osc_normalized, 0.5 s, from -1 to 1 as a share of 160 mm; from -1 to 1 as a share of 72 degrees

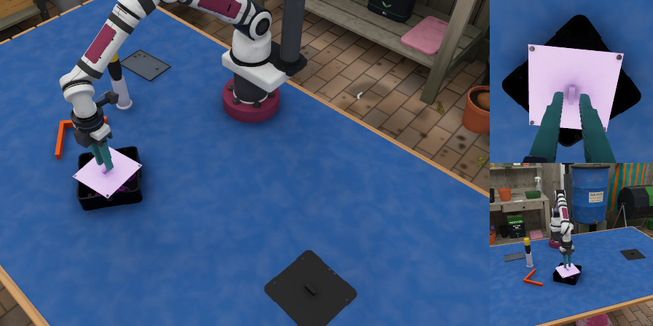R 472 -61 84, 0 0 -100, -16 99 0, 20. Camera 776 697 961, -47 -44 -77, -68 73 0

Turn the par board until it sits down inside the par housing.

[-0.005, 0.004, -0.096, 0.000, 0.000, 0.000, 0.50]
